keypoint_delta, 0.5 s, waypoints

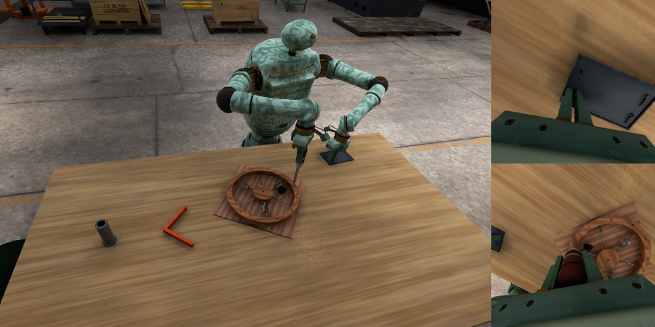R 265 674 807, 10 99 -5, -50 1 -87, 35. L 488 854 1023, -11 99 -5, 87 12 48, 7. Base. Camera 1631, 4 66 75, 100 -6 0

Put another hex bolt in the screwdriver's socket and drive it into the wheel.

R500499500495499492505499509 L503499505508501503498500498
